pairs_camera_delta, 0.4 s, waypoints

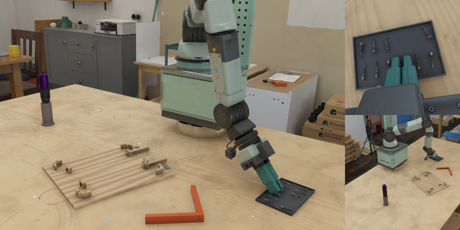R 265 186 903, 48 86 -18, -68 23 -70, 6. Camera 485, 2 -95 -33

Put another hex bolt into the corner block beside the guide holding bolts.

position x=-12 y=-39 z=-9 rotation rx=+2.8 ry=-0.8 rz=+2.9 grip=-6
